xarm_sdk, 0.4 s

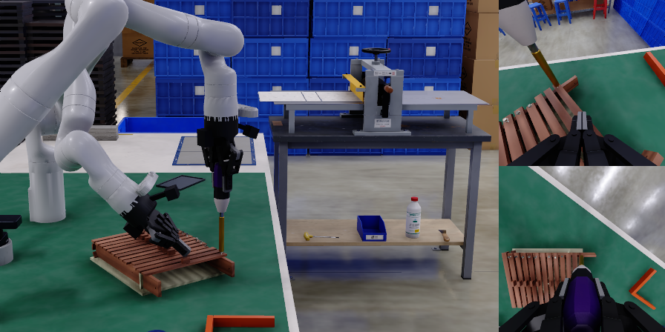R 556 -89 226, 1 0 -100, 57 -82 1, 34. L 463 -139 86, 71 0 -70, -9 -99 -9, 0. Camera 585 -1731 669, 2 97 -24, 100 -2 0
right.set_servo_cartesian([556.0, -88.7, 226.1, 179.7, -0.3, 34.9])
right.set_gripper_position(335)
left.set_servo_cartesian([463.4, -138.6, 86.4, -172.9, -45.1, -10.1])
left.set_gripper_position(0)

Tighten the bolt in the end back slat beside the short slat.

right.set_servo_cartesian([555.8, -88.8, 223.8, 179.9, -0.1, 34.9])
right.set_gripper_position(237)
left.set_servo_cartesian([463.4, -138.4, 81.6, -172.7, -44.8, -10.3])
left.set_gripper_position(2)
